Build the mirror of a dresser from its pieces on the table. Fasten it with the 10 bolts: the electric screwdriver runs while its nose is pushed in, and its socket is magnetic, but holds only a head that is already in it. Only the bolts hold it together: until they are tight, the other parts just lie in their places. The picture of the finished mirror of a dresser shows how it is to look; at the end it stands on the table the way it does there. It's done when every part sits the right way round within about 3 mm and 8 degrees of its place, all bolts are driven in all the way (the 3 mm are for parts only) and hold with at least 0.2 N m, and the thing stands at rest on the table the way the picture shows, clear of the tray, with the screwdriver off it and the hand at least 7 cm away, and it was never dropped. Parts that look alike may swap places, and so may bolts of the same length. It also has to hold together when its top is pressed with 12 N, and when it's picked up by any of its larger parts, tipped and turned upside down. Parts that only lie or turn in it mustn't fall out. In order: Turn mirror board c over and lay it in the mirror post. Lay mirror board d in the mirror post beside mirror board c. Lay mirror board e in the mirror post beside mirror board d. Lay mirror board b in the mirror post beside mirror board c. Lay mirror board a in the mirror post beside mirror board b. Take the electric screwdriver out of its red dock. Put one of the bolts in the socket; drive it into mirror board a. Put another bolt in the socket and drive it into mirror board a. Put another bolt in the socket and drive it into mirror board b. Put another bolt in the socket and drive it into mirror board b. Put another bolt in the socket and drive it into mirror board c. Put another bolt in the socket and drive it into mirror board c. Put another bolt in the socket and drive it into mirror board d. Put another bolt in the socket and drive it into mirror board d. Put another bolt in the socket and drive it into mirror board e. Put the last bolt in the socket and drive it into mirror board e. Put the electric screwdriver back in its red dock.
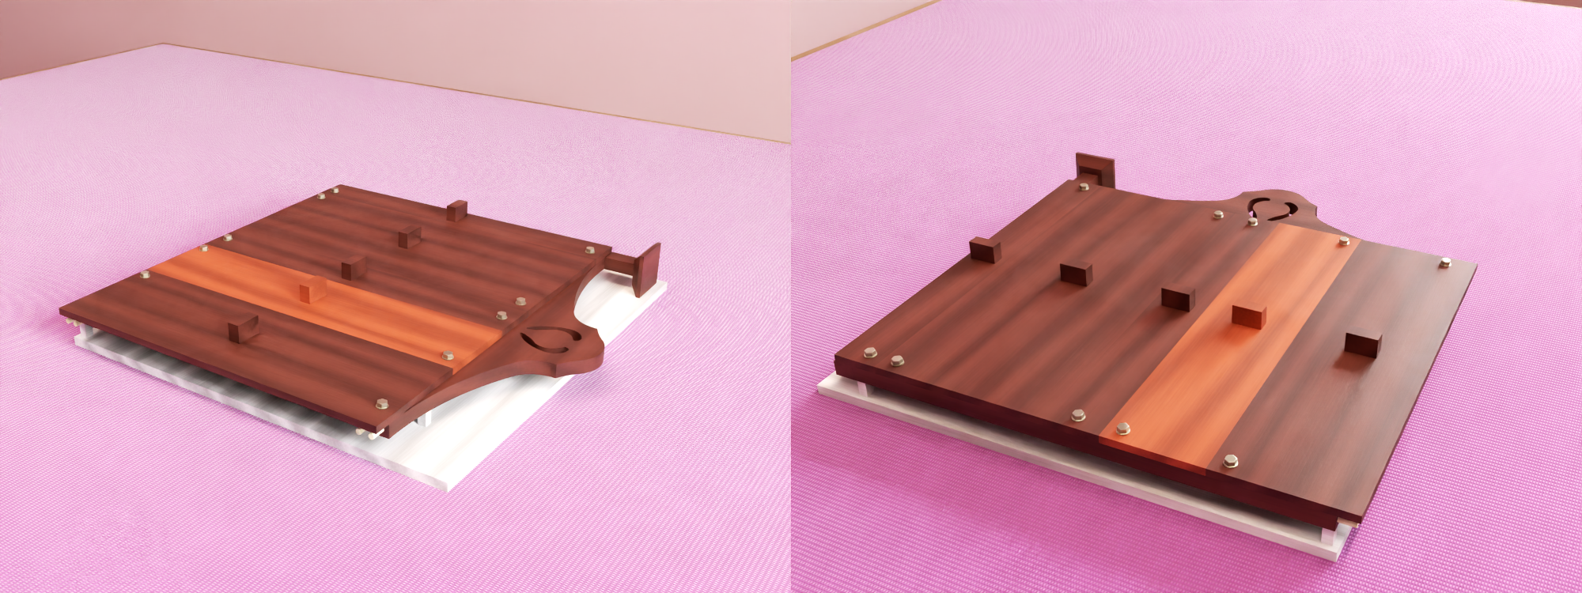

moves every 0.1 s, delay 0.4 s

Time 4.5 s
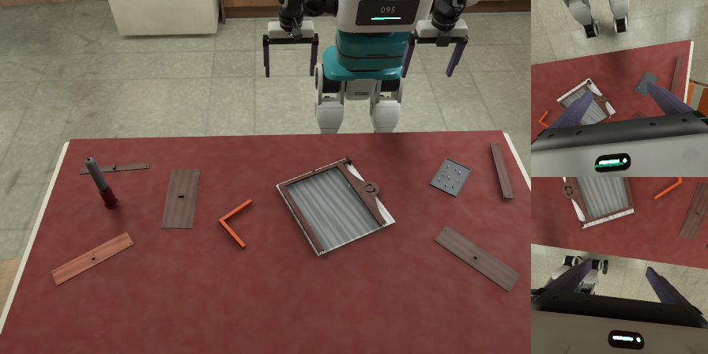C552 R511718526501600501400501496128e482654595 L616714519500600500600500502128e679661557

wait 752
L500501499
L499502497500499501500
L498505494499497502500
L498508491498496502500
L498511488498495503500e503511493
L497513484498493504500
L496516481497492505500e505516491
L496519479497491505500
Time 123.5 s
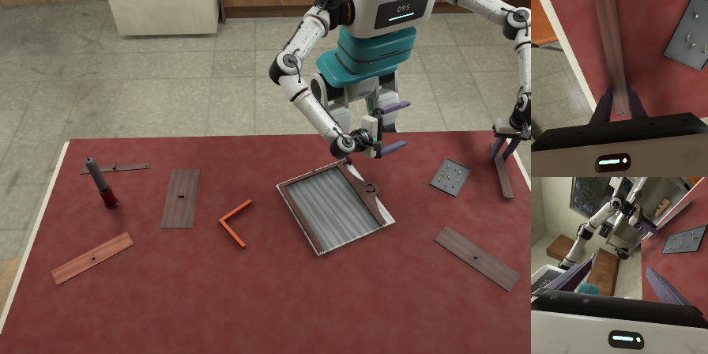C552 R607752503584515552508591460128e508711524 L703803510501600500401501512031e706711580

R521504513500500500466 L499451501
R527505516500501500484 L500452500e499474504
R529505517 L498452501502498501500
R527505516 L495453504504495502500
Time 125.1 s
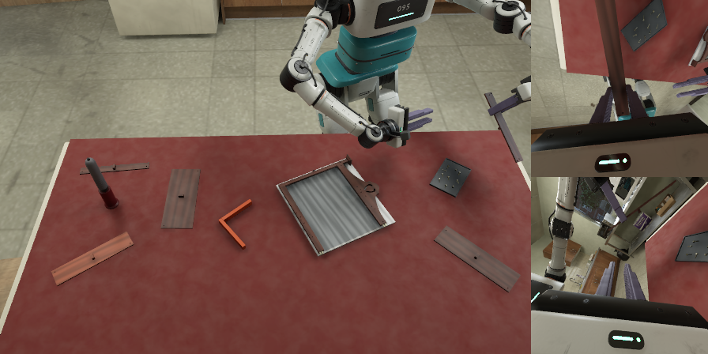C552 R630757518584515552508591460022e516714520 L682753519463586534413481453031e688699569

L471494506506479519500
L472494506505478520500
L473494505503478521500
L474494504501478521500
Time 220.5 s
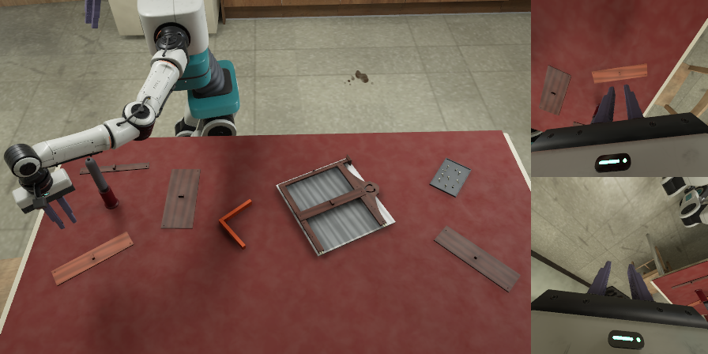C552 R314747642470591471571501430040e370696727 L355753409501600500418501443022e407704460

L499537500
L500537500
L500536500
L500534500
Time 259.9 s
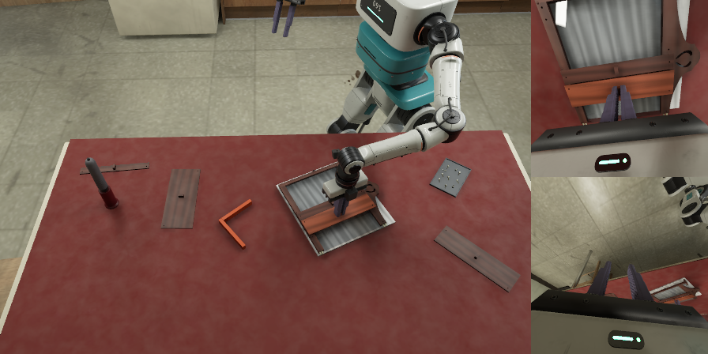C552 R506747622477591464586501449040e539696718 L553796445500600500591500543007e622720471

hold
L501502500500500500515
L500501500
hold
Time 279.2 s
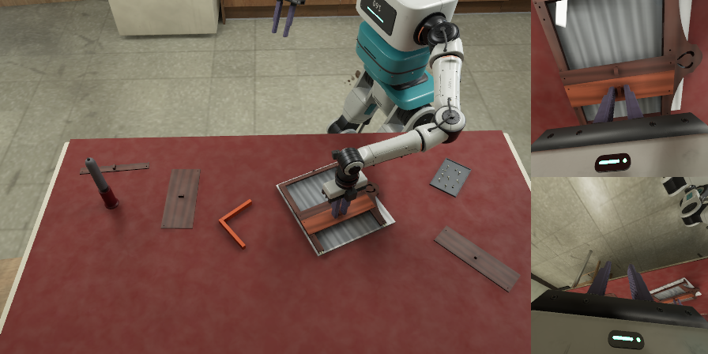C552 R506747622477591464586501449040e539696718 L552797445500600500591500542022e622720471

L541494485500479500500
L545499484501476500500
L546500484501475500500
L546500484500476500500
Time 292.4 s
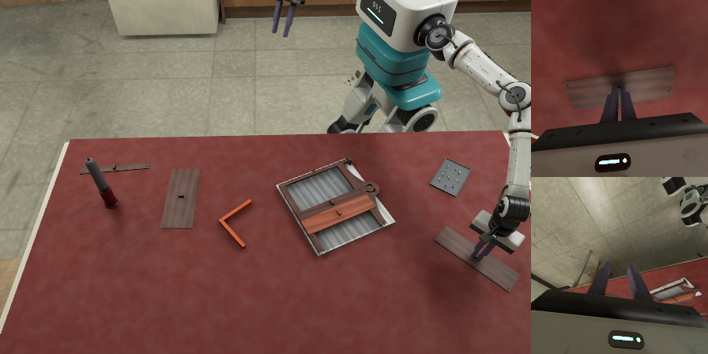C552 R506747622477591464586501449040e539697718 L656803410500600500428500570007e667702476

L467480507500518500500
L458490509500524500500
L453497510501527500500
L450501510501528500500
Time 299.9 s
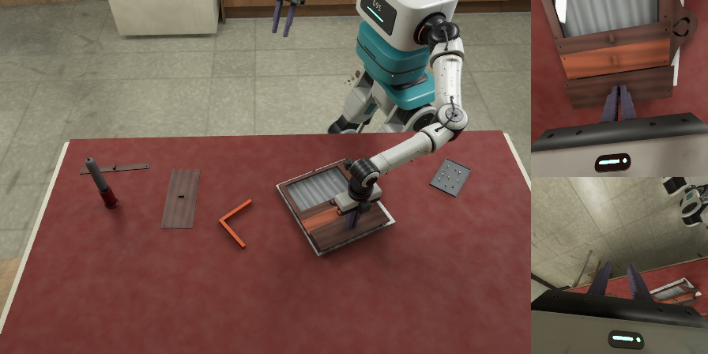C552 R506747622477591464586501449040e539696718 L560791430500600500590500543007e622718471

L499502501
L499501501
hold
L500501500
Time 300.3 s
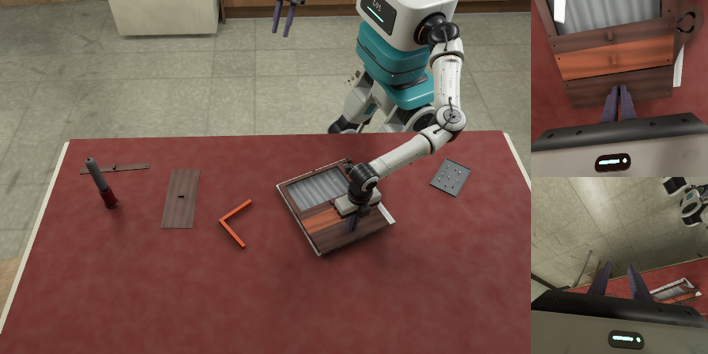C552 R506747622477591464586501449040e539696718 L560795430500600500591500542007e622720471

L500502500
hold
L500501500500500500515
L500501500
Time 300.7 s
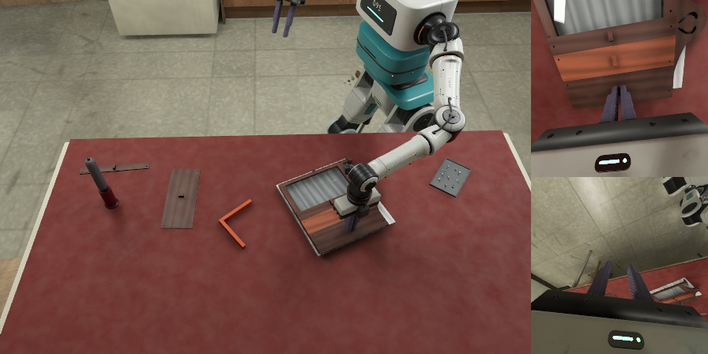C552 R506747622477591464586501449040e539696718 L559796430500600500591500542007e622720471

hold
hold
hold
hold
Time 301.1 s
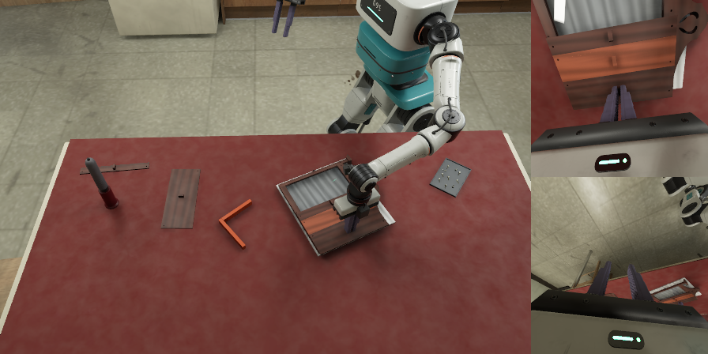C552 R506747622477591464586501449040e539696718 L559796430500600500591500542007e622720471

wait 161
L500497500
L500493500
L500489500
L500486500
L499486500
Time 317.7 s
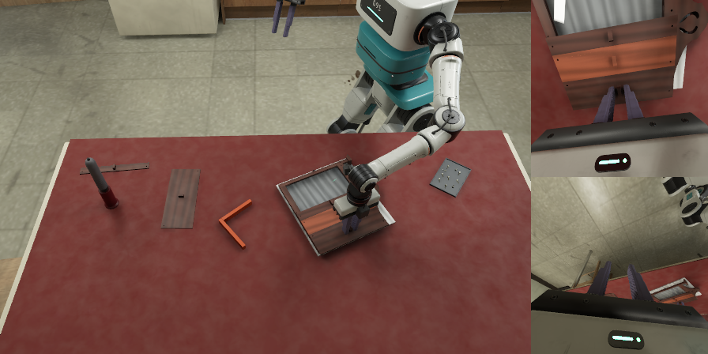C552 R506747622477591464586501449040e539696718 L559797430500600500591500542022e621720471

L500489500
L501494500
hold
L500499500
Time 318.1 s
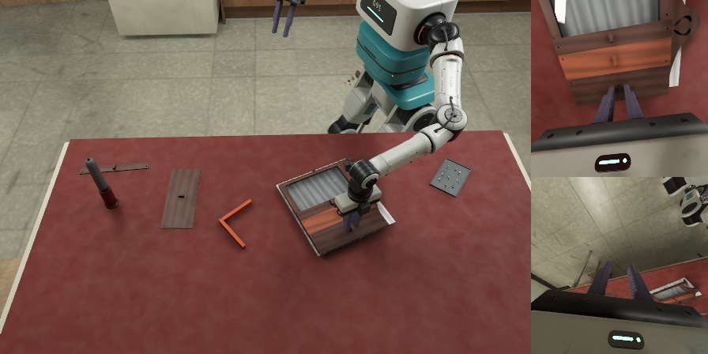C552 R506747622477591464586501449040e539696718 L559791430500600500591500542022e622719471

hold
hold
hold
hold
hold
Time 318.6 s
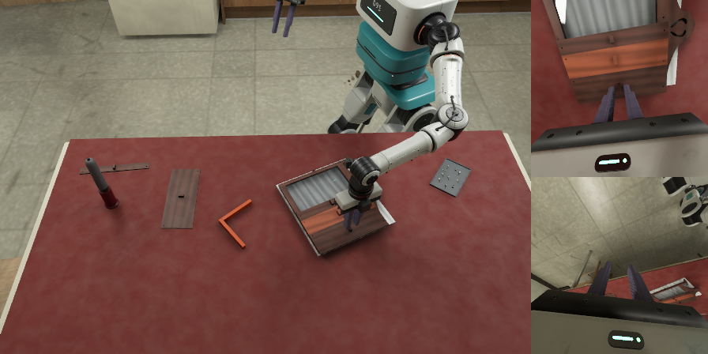C552 R506747622477591464586501449040e539696718 L559789430500600500591500542022e622717470

B501500499
R500500503500501500500 L496500501 B503500491
R501500509500502500500 L486500505500502500500 B506500477
R503500517500504500500 L473500511500505500500 B511500462
R504501523500506500500 L466500515500506499500 B515499449
R505501522500506500500 L467500516500506499500 B518499439
R506500519500505500500 L472500517499505500500 B520499433
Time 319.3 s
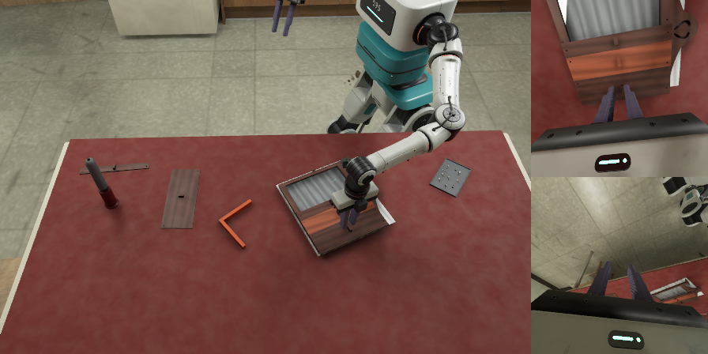C552 R505747625476591465584501447040e540696719 L554789431499600500592500540022e620717470

R506500514500503500500 L480500513499503500500 B521499430
R505500508500502499500 L488500508499502500500 B520498431
L496500503 B519498435
R499500498500499500500 L504500497500499501500 B516499443
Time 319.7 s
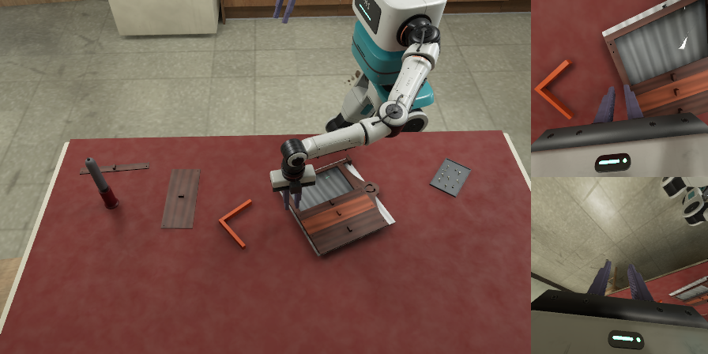C552 R507747650468590471569501427040e561700732 L507789451500600501599500516022e582718475

R494500492501498500500 L510500489500498501500 B513500454
R491500487501497500500 L516500481500496501500 B509500467
R488500484500495500500 L521500475501495500500 B505500481
R486500482500494500500 L525500472501494500500 B504500494
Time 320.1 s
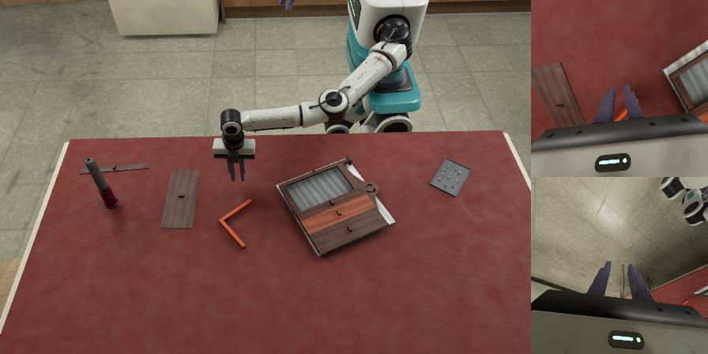C552 R512747673463590479550501414040e585703740 L465789479500600500600500493022e542718488

R487499482500494500500 L524500473500495500500 B511500501
R490500486500496500500 L517501480500496500500 B524500501
R493501494500498500500 L507501491 B537500500
R496501499 L501501498 B548500500
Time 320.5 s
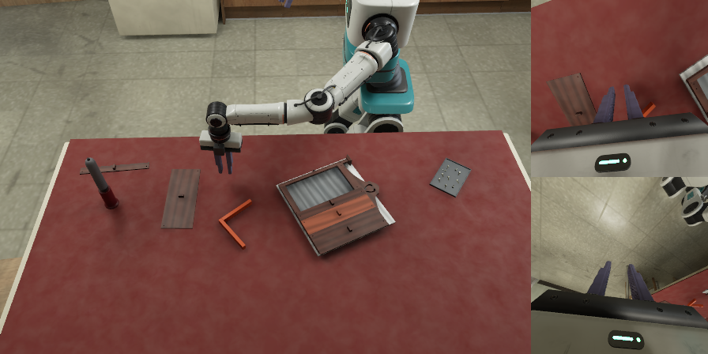C552 R510747676462590480548501412040e588700741 L459789483500600500600500490022e532718488

R498500499 L501501498 B556500500
B560500500
B561500500
B560500500
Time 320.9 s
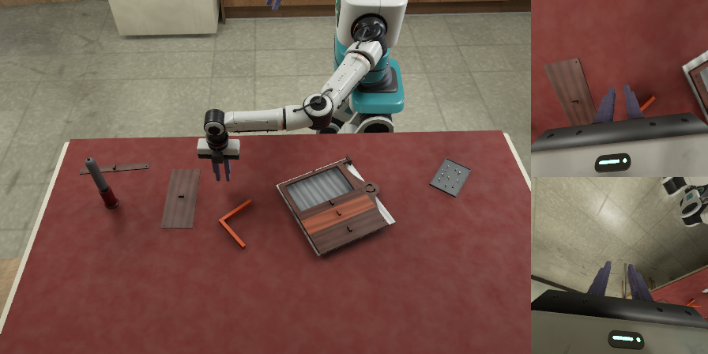C552 R495747671463591479553501415040e571697741 L453789476499600500600501495022e530717482

B555500500
B547500500
B538500500
B526500500
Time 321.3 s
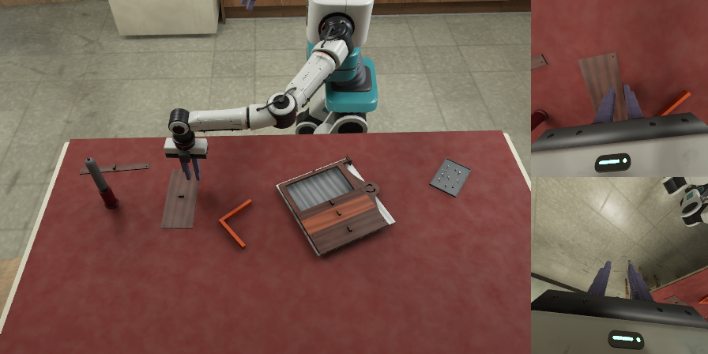C552 R471747673463591479553501415040e545696743 L430789477500600500600500495022e505717484

B513500500
R501499499 L502498499 B504500504
R499499496500498500500 L507498494500498500500 B503500515
R493500489500496500500 L514500485500496500500 B508500530
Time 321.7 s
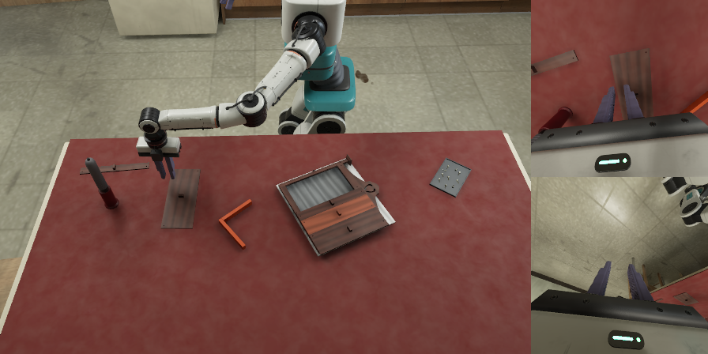C552 R448747674464591479553501415040e523696744 L407789479500600500600500495022e483717486

R488501482500495500500 L522502477501495500500 B513500545
R487500479500495500500 L527502476501494500500 B517501556
R490500481500495500500 L527500479500495500500 B520501563
R493500484500496500500 L523500485500496500500 B521501568
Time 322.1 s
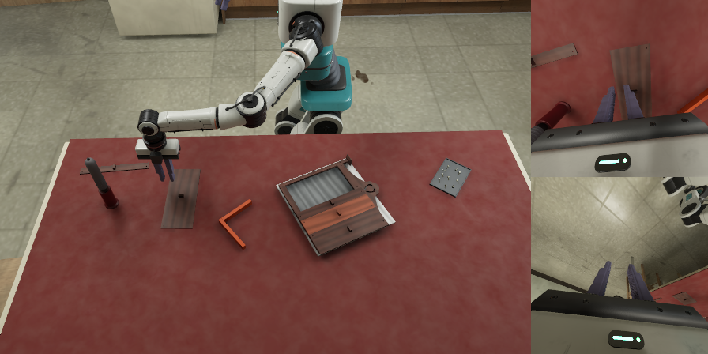C552 R442747670465591477557501418040e515696744 L411788473500600499600500501022e482717484

R495500489500497500500 L517500490501497500500 B521501570
R499500494 L510500495 B520501567
R501500499 L501500499500500500500 B518501561
R501500506499501501500 L492500503500501500500 B515501553
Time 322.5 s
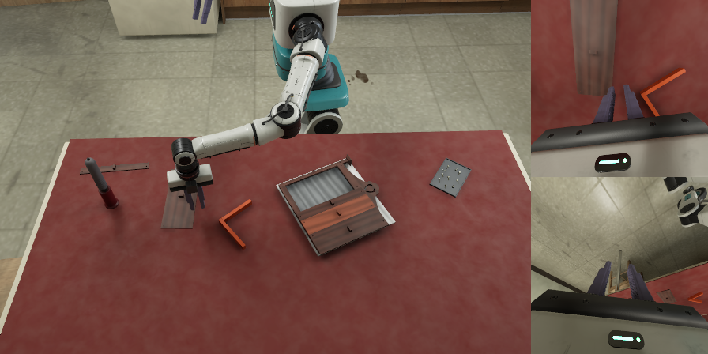C552 R421747643472591469576501435040e478693733 L441789444500600500597500526022e507715472

R501500512499503501500 L483500506500503500500 B512501541
R502500517500504500500 L475499508500504499500 B508501527
R503500522500505500500 L467499510499505499500 B504500512
R503499524500506500500 L464500511499506500500
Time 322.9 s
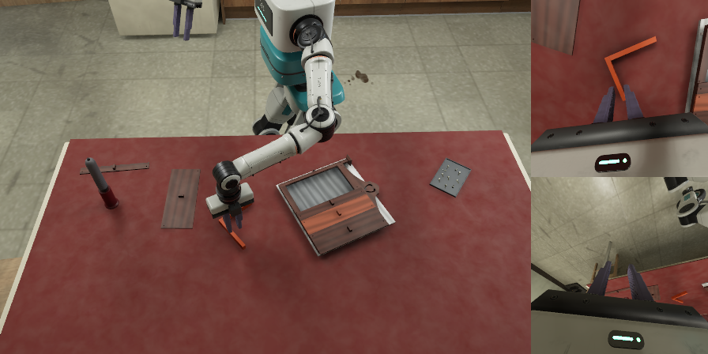C552 R408747616479591463588501453040e442692715 L470789426499600500589500546022e531714467

R502499521500505500500 L469499511500505500500
R501500512500503500500 L480500507500503500500
R501500505 L491501502
L498500500
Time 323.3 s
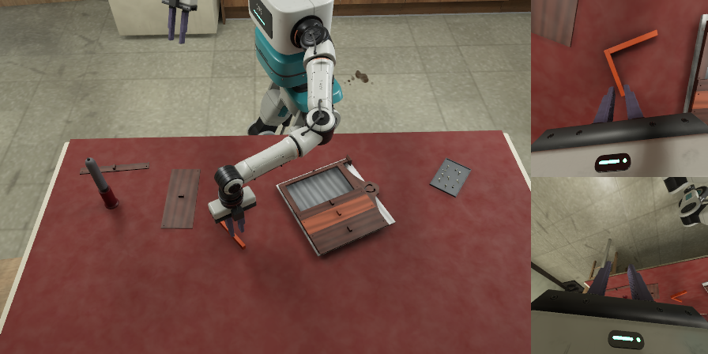C552 R405747615479590463588501453040e434695711 L468789425500600500589500546022e531716467

hold
hold
R500500500500501500500
L499500500
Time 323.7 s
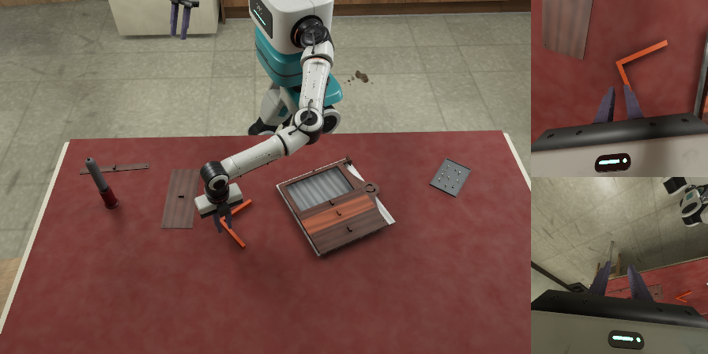C552 R406747620477590464586501450040e439697716 L460789428500600501590500543022e522718468

L500500500
hold
hold
hold
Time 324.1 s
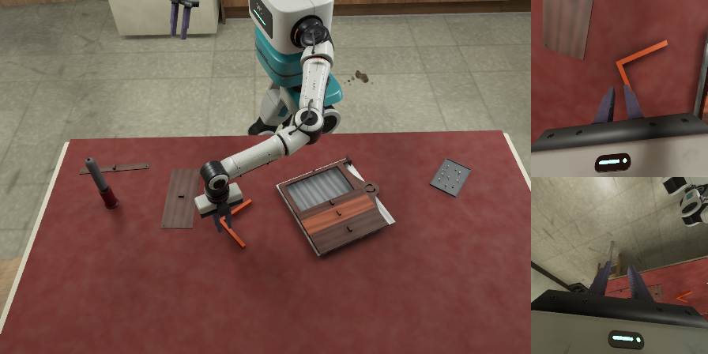C552 R406747620477590464586501449040e439697716 L460789428500600500590500543022e523718468

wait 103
L497500503500498500500
L493500507500494500500
L486500513500489500500
L480500520500484500500
L474500526500480500500
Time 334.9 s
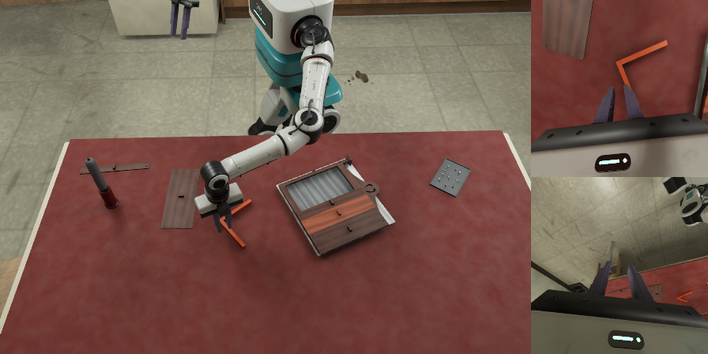C552 R406747620477590464586501449040e439697716 L460789428500600500590500543022e523718468

L470500529500476500500
L467500532500475500500
L466500532500474500500
L467501532500474500500
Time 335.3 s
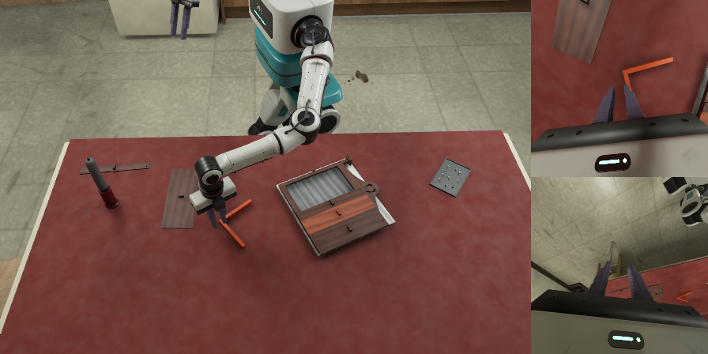C552 R406747620477590464586501449040e439697716 L454789434500600500582500557022e520718469

L468501532500474500500
L468501532500474500500
L468500531500475500500
L472503527499478500500
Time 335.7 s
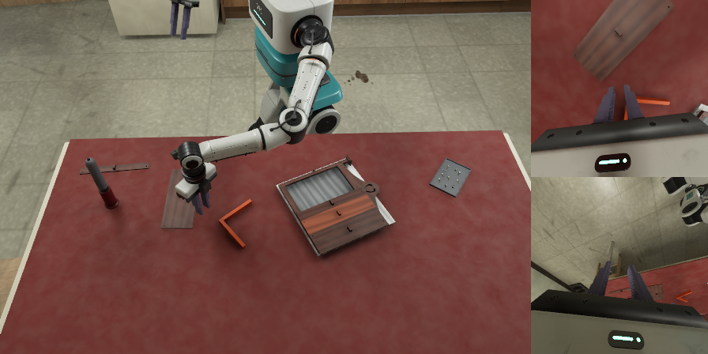C552 R406747620477590464586501449040e439697716 L440789447500600500555500583022e510720471

L477509522499482501500
L485513514500489501500
L494514506
L499510501500499500500
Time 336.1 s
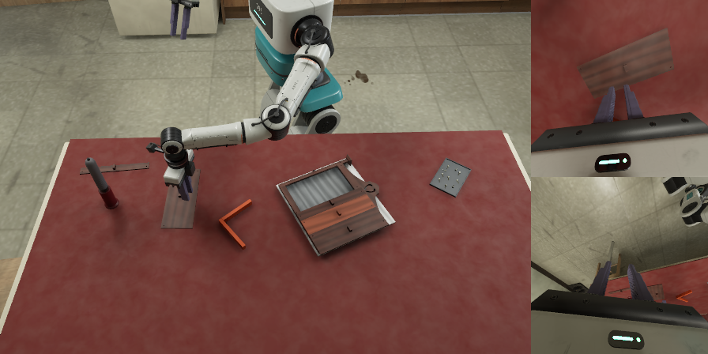C552 R406747620477590464586501449040e439697716 L426789461500600500519500598022e498722477

hold
hold
hold
hold
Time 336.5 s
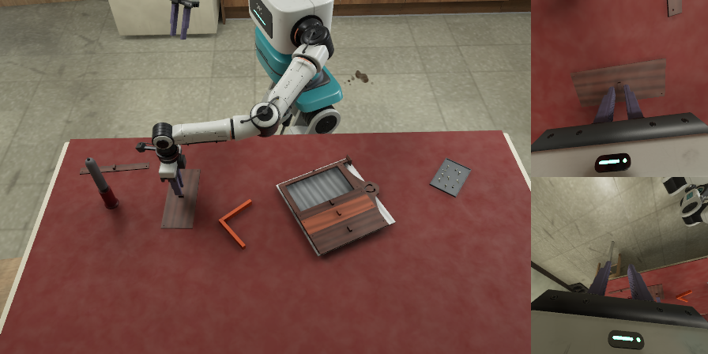C552 R406747620477590464586501449040e439697716 L419794468500600500501500600022e492724481

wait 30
L500501500500500500503
L501506500
L501512500500500500497
L500514500
L500513500
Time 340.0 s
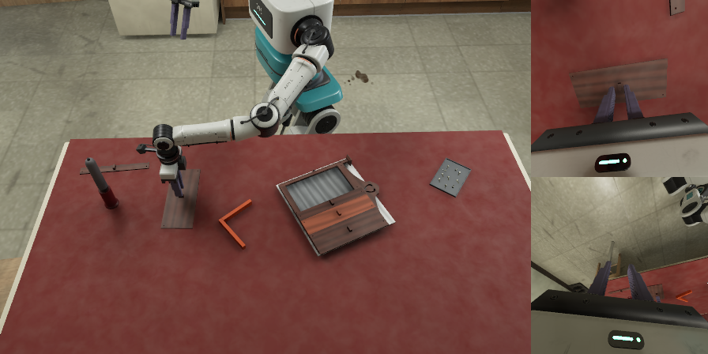C552 R406747620477590464586501449040e439697716 L419795468500600499501501600022e492725482

L500511500
L501509500
hold
hold
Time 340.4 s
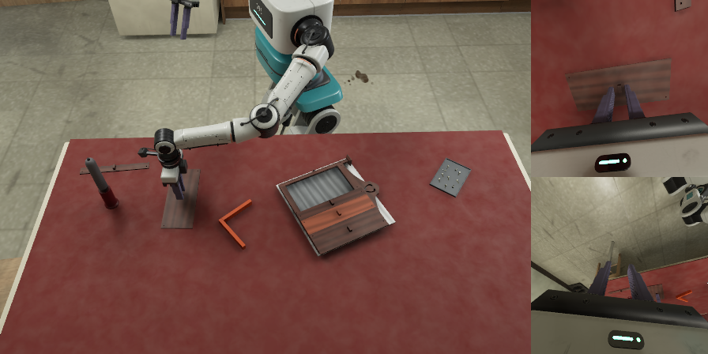C552 R406747620477590464586501449040e439697716 L419799468500600499501501600025e492726482

L500500500500500500481
hold
hold
hold
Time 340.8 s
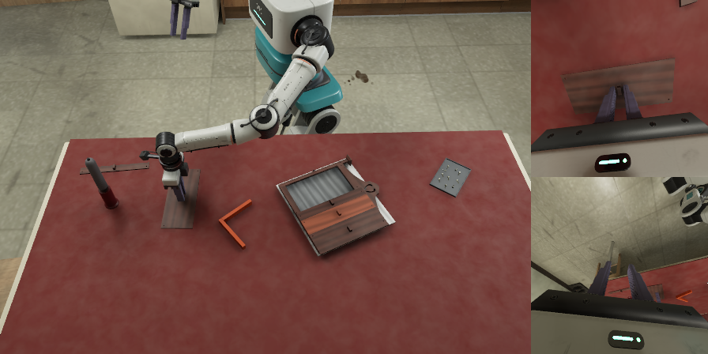C552 R406747620477590464586501449040e439697716 L419803468500600499501501600019e492728483

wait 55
L500497500
L499491500
L499484499
L500478499
L500475500
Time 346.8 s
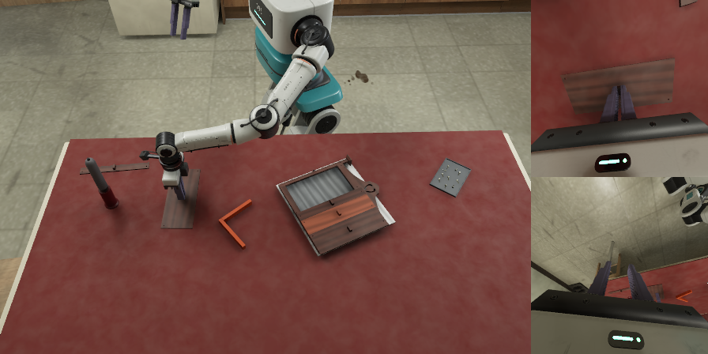C552 R406747620477590464586501449040e439697716 L419803468500600499501501600007e492728483

L500476501
L500480501
L500486500
L500492500
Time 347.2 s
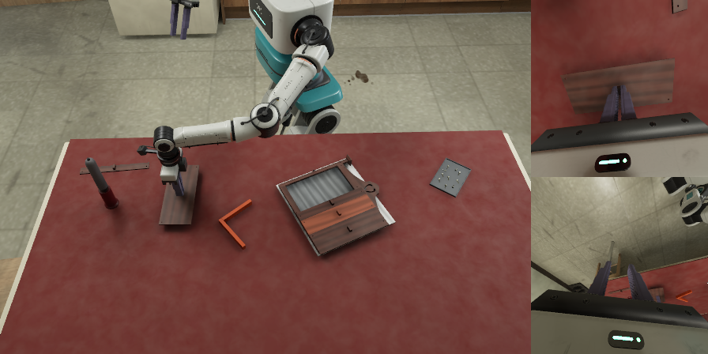C552 R406747620477590464586501449040e439697716 L419795468500600499501501600007e492725482

hold
hold
hold
hold
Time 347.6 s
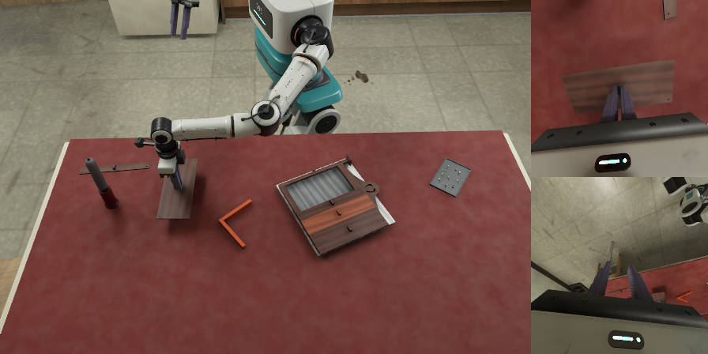C552 R406747620477590464586501449040e439697716 L419788468500600499501501600007e493722480

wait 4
R500500499500499500500 L502500499 B500500505
R499500495 L506500496500499500500 B500500513
R499500490500498500500 L512500491500497500500 B500500522
R499500486500497500500 L516500488501496501500 B500500529
R500500485500496500500 L517500488501497501500 B500500537
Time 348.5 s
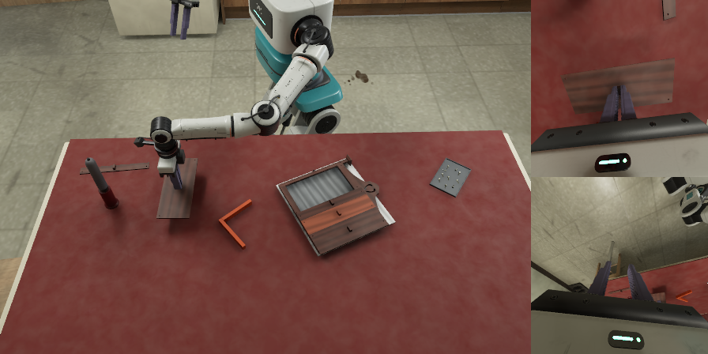C552 R406747620477590464586501449040e439697716 L419787468500600499501501600007e493722480

R500500486500496500500 L517500489500497500500 B500500545
R500500486500497500500 L518500491500496499500 B500500552
R501500487500497500500 L518499492 B500500558
R502499488500497500500 L516499493501497500500 B500500563
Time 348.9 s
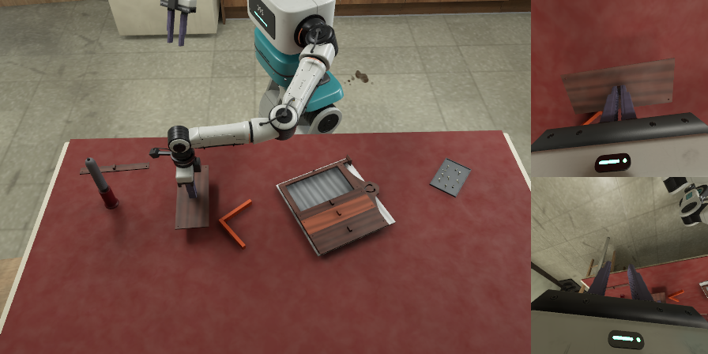C552 R405747606482590462591501459040e429696708 L435787457499600499489500599007e505722476

R502499489500497500500 L515500495500497500500 B500500568
R502500490 L514500496500498500500 B500500573
R503500492499498500500 L513500497500498500500 B500500576
R503500494499498500500 L511500499500498500500 B500500578
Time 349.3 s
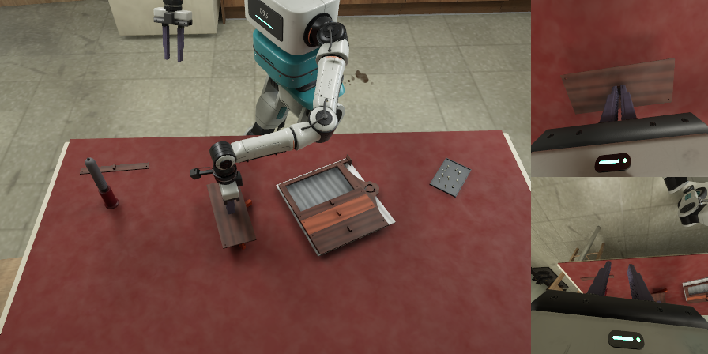C552 R407747581491591459598501480040e410694686 L469787442500600499468500595007e533722474

R502500496 L508500500 B500500579
R502500497500499501500 L505499500500499500500 B500500580
R502500498 L503500500 B500500580
L502500501 B500500580
